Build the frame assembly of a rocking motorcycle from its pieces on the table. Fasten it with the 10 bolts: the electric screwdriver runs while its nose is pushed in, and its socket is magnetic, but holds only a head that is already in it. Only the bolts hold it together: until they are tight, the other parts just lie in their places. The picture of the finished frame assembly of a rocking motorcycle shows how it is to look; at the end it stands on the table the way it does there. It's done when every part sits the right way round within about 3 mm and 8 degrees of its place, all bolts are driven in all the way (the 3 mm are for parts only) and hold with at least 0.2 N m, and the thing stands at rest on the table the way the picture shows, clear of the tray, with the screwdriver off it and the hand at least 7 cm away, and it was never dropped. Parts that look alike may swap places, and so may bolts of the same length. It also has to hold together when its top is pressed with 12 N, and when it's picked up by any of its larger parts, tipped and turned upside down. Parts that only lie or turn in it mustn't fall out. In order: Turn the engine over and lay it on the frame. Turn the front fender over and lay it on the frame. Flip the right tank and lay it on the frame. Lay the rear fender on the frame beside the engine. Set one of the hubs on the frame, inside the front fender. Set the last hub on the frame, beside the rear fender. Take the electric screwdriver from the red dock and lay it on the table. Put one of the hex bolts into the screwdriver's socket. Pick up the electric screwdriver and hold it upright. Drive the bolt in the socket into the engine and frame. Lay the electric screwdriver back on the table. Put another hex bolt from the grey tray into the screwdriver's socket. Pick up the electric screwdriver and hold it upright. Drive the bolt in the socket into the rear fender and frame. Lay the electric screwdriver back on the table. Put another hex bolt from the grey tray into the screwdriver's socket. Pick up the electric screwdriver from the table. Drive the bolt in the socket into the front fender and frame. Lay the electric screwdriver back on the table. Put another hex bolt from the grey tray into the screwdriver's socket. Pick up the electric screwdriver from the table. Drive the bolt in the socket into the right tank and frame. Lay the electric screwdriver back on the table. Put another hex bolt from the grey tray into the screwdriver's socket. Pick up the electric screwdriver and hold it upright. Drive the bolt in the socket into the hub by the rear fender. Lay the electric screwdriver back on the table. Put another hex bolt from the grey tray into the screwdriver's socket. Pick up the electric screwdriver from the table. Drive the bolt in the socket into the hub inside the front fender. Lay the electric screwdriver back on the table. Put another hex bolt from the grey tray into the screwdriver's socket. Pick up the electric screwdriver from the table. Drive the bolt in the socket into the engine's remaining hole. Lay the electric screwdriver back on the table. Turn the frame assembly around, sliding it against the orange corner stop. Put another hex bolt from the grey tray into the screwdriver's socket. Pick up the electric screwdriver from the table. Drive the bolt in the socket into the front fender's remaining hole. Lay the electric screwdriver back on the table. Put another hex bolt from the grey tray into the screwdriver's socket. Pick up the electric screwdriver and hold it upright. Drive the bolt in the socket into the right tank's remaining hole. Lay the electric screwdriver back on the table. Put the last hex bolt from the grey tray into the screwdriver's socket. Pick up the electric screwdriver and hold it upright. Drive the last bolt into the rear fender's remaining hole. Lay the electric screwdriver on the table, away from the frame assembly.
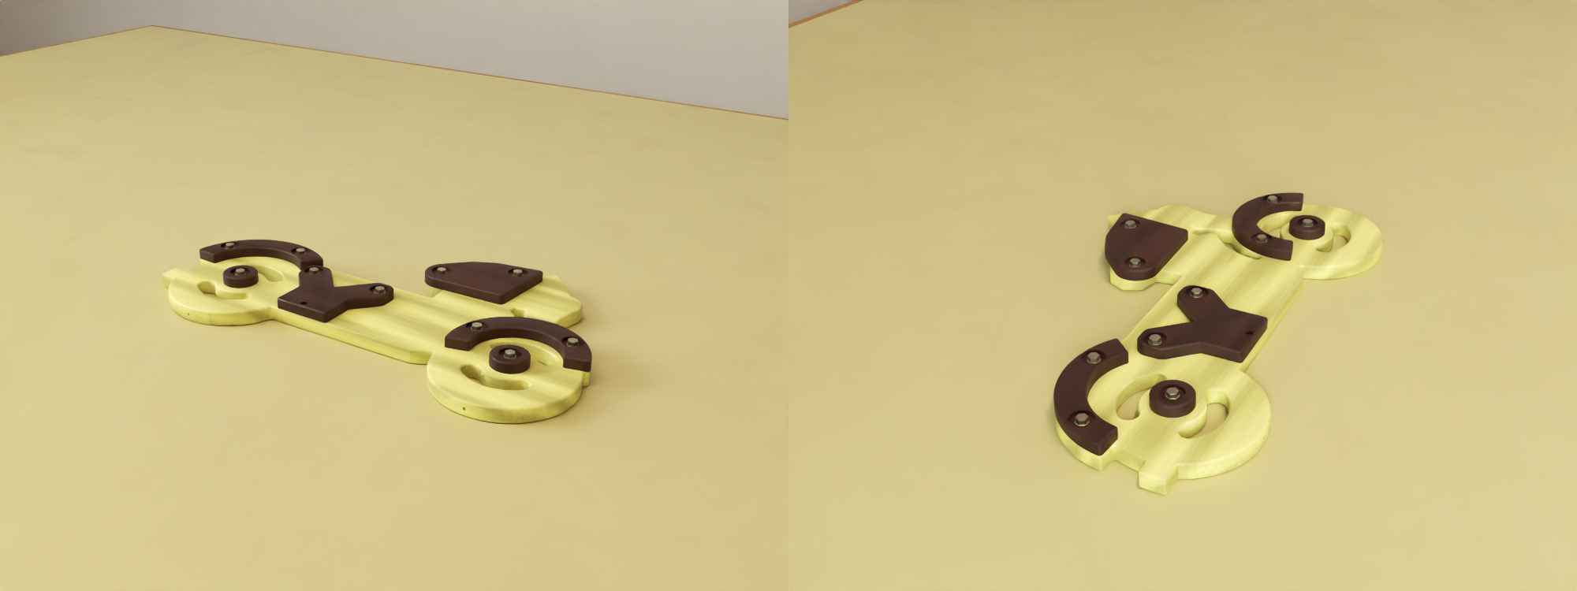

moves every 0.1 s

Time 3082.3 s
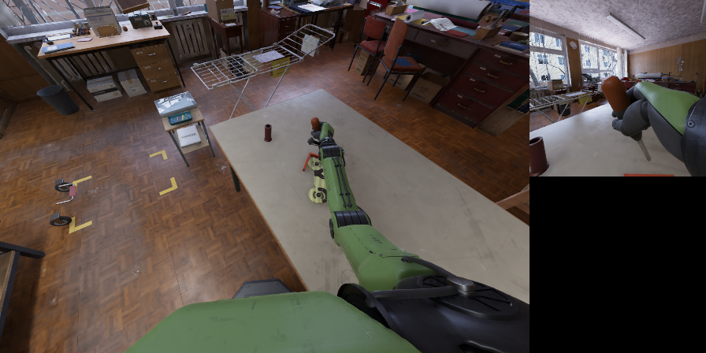C554 R559634416466563570558455568002t515546622i523563623m506561623r489545557e560614293 E495554

R500478501510498498500
R500487500
hold
Ri500498500
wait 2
Ri500497499
hold
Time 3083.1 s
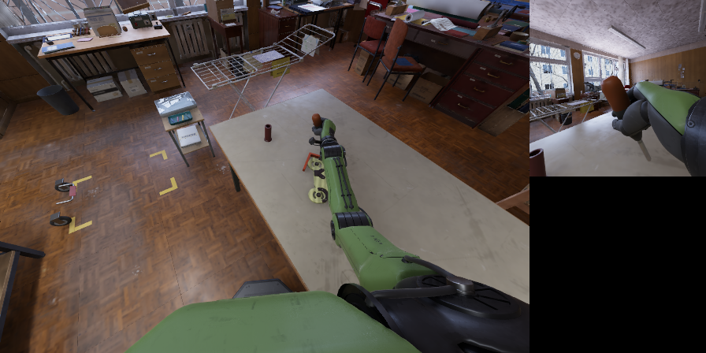C554 R559629416465557575556449565002t515545622i524563623m506561623r489544557e561614292 E495554

B500500498
R506499498500501500500 B500500488
R519498494500502500500 B500500472
R537498487500504500500 B500500454
R547498483500505500500 B500500441
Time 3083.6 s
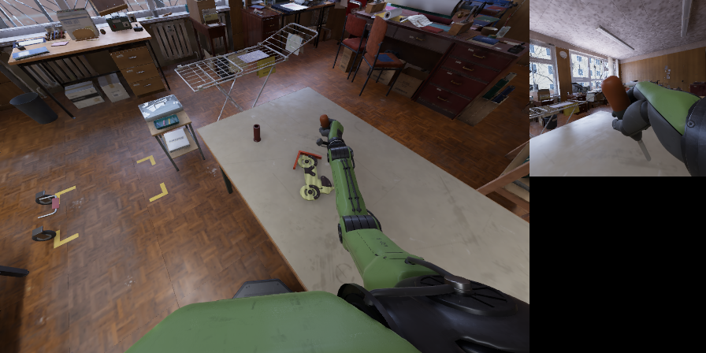C554 R570629413468557576559449563002t515546622i524563623m506561623r489544557e564615291 E495554

R546499482499505500500 B500500433
R535498486499504500500 B500500430
R520498491 B500500432
R505498497500501500500 B500500439
R490498504500499500500 B500500451
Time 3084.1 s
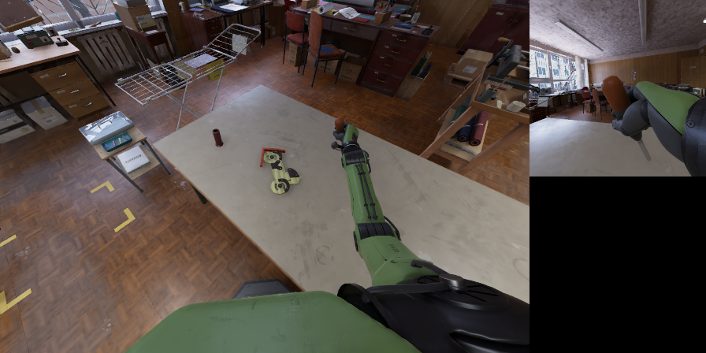C554 R582629408472557577562450560002t515546622i524563623m506561623r489544557e574615285 E495554

R475498510501497500500 B500500467
R460499515501496499500 B500500485
R452499517500495499500
R455498515500495499500
R470499508
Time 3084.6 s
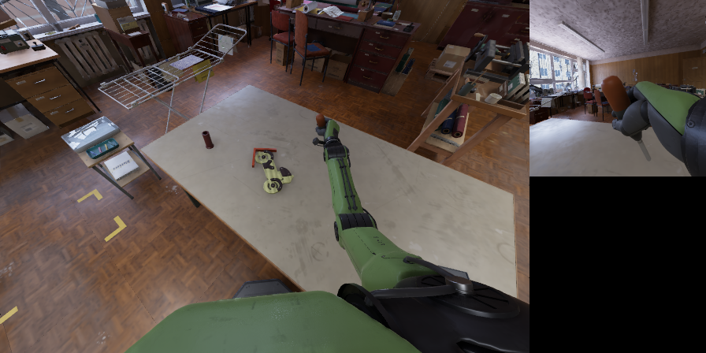C554 R562629416466557575557449564002t515546622i524563623m506561623r489544557e563614291 E495554

R485499502500498500500
hold
hold
hold
hold
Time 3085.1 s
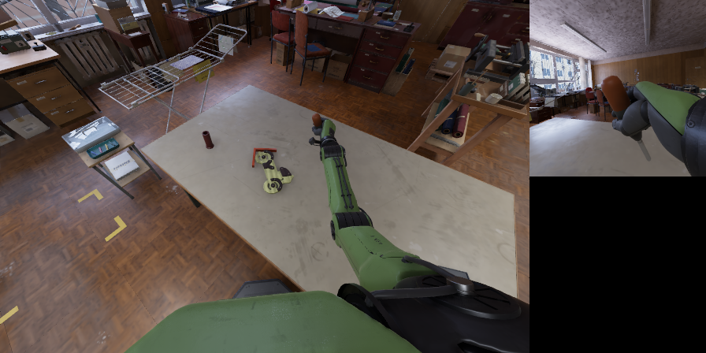C554 R559629416465557575556449565002t515546622i524563623m506561623r489544557e561614292 E495554

hold
hold
hold
hold
R500501499
R500507499e500508500
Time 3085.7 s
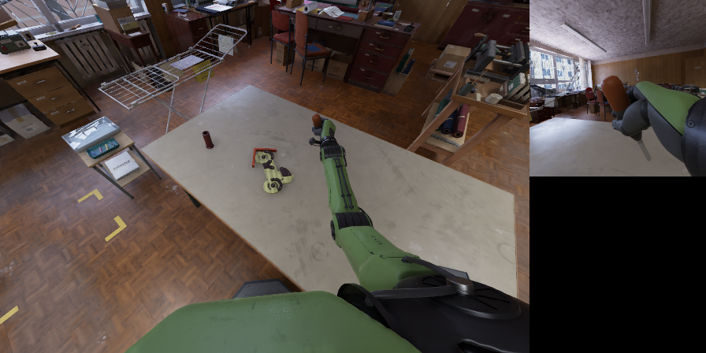C554 R559629416465556575556449565002t515546622i524563623m506561623r489544557e561614292 E495554

R500516499e500518500
R500523500e500526500
R500525500e500529500
R499524500e500529500
R499521499e500527500
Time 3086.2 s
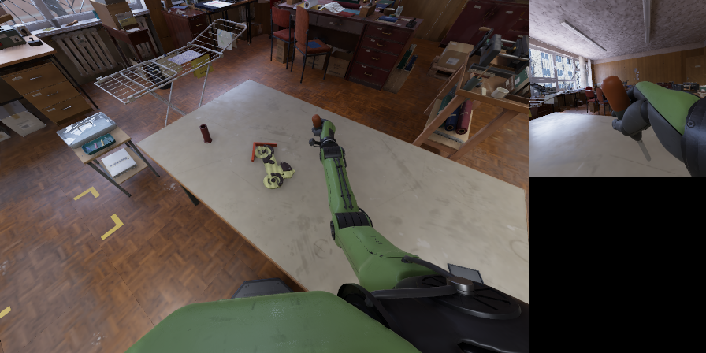C554 R559630416465557575556449565002t515546622i524563623m506561623r489544557e561613292 E495554

R500514499e500521500
R500506500
hold
hold
hold
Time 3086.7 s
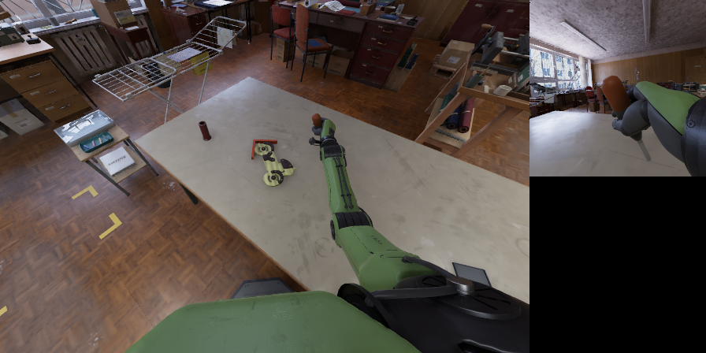C554 R559629416465556575556449565002t515546622i524563623m506561623r489544557e561614292 E495554

hold
hold
R500499499
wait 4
R501499499
R508499497498501499500
R518500494496503499500
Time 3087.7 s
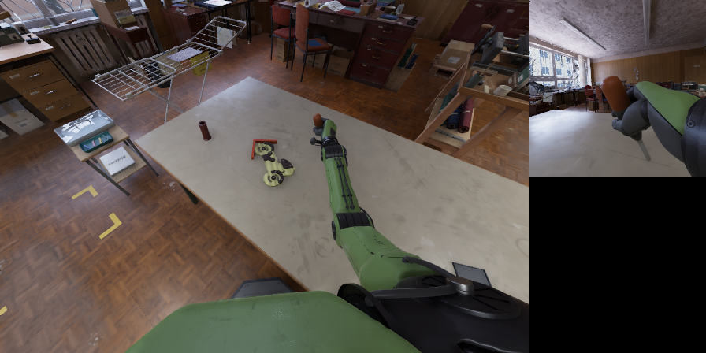C554 R562629415466558574557450565002t515546622i524563623m506561623r489544557e562614292 E495554

R529501490494505499500
R537503487492506499500
R542503484491507498500
R545503481490508497500
R545504477489509497500
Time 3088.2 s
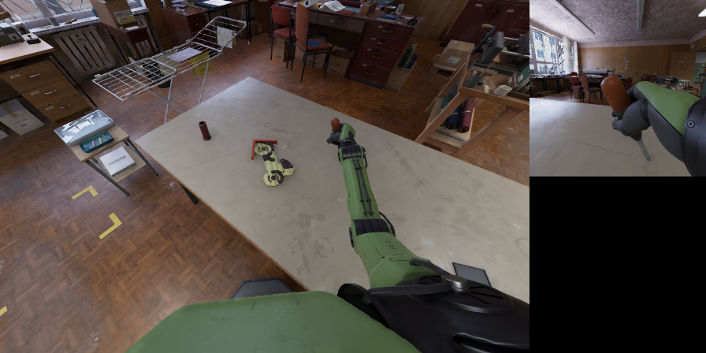C554 R582632408477570568563458565002t515546622i524563623m506561623r489544557e572614287 E495554

R543503475488509497500
R541504474487509497500
R540504474487510497500
R536504474486511497500
R533504475486511498500
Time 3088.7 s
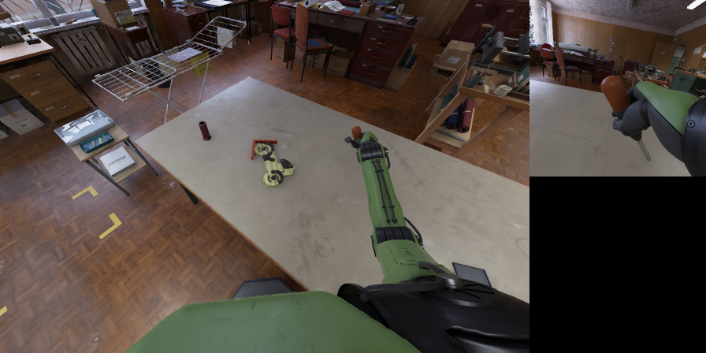C554 R603635394492585553573470561002t515546622i524563623m506561623r489544557e584612281 E495554

R529505476486511499500
R527507477486512500500
R524506478487512501500
R523506478487512502500
R521506478487512502500
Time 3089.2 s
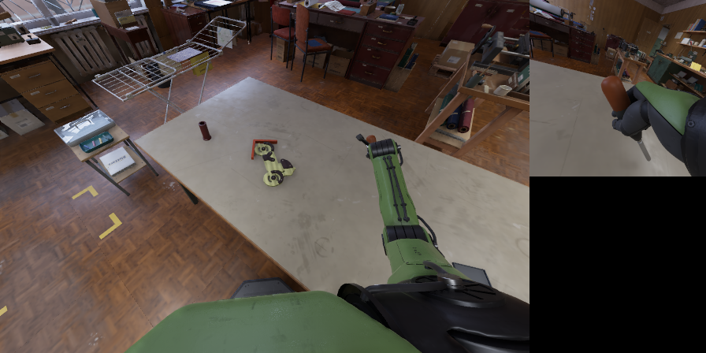C554 R617639382499595532586484549002t515546622i524563623m506561623r489545557e589609281 E495554

R520506479487512502500
R520505479488513503500
R519505479488513503500
R519505478488513503500
R519506477488513503500
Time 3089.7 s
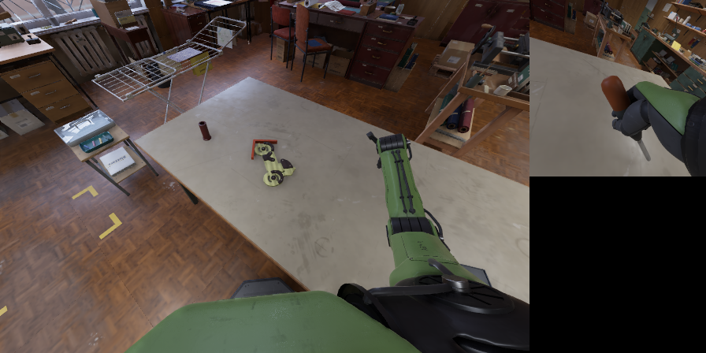C554 R627643371498599511595499530002t515546622i524563623m506561623r489545557e591605284 E495554

R519506475489514503500
R520507473489514502500
R522507470489514502500
R523509467489514501500
R523510464490514501500
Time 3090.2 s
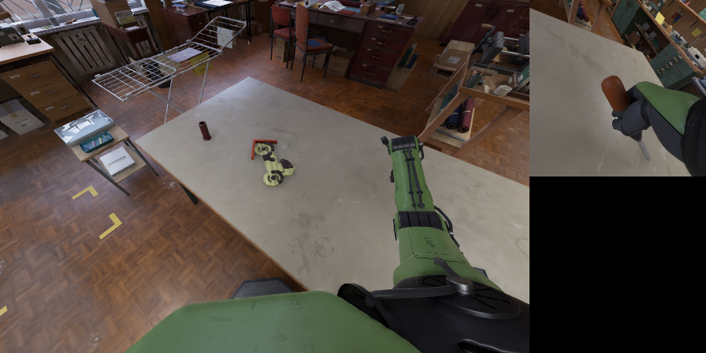C554 R637648358494600495600506507002t515546622i524563623m506561623r489545557e594601287 E495554

R524511462490515500500
R524512459490515499500
R524512457490514498500
R523511456490513498500i499497500
R521509456491513498500
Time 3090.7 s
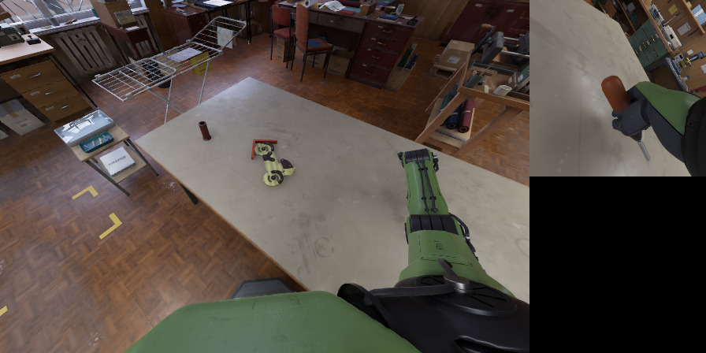C554 R651656334492597478597503478002t515546622i523564623m506561623r489544557e599599283 E495554

R518508460492512497500
R514509464493510497500
R509510476496506499500
R503512489
R499508498
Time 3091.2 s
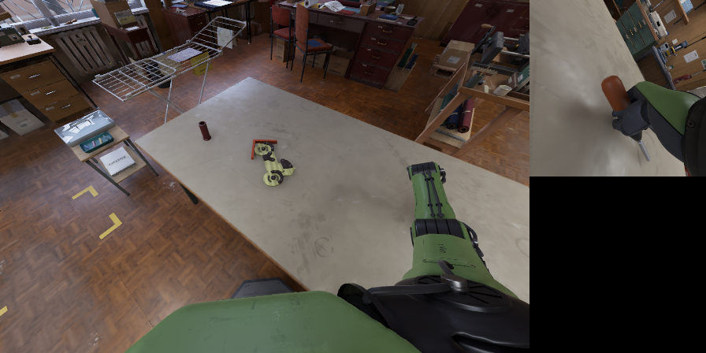C554 R656662322490595472594499466002t515546622i523564624m506561623r489544557e601598281 E495554

hold
R500499500
hold
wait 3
R499499500500500500500t498515493m500494497
R500499500t499506498i500499500m500498499
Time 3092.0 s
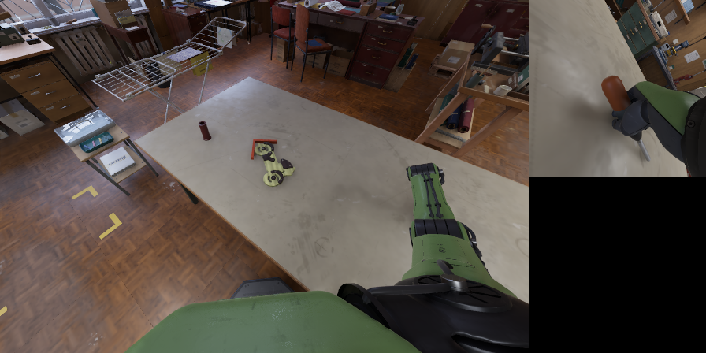C554 R656662322490596472594500466002t515546622i523564624m507561623r489544557e601599281 E495554

Rt500499500i500501500m500501500r500500501
Rt500498500i500502500m500502500r500501500
Ri500502500r500501500
hold
Rt499499499i500503500m499501499r500499500
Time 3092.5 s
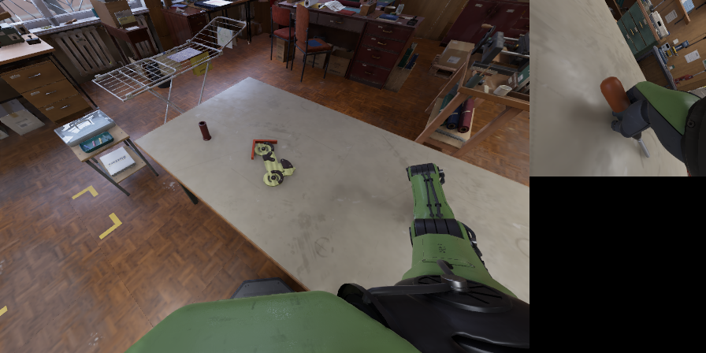C554 R656662322490596472594500466008t516543622i523566623m507565624r489545557e601599281 E495554

Ri500504500
Rt499499500i500504501
Ri500502501
Rt499496500i500504501m500501499r500500501
Rt499487501i501507501m500503500r500500503
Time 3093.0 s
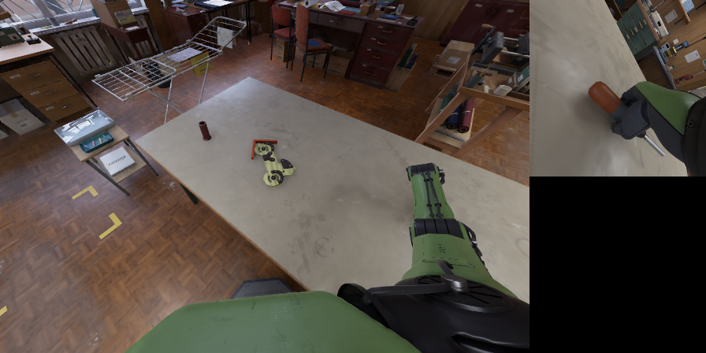C554 R656662322490596472594500466014t515539623i523569624m506568624r489544557e601599281 E495554

Rt500484501i501508502m500504501r500499505
Rt500485501i501508502m500504501r500499505
Rt500487500i501511501m501505501r500498504
Ri500509500r501498503
Ri500512499m500505500r501498503
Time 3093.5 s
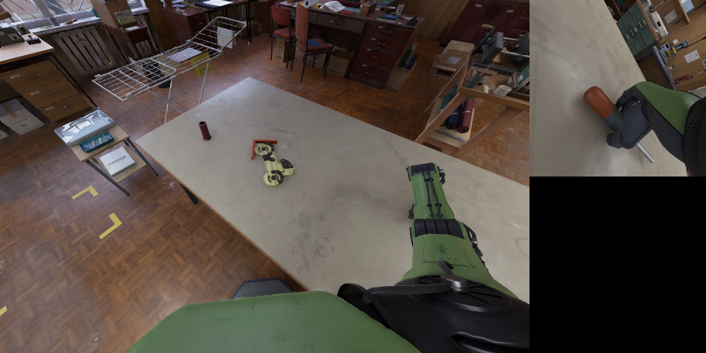C554 R656662322491596472594499466047t515517624i524582626m507575625r490542564e601599281 E495554

Rt500496501i500514499m500506500
Ri500512499m500504500
Ri500499500m500502500
Ri500491501
Ri500488501
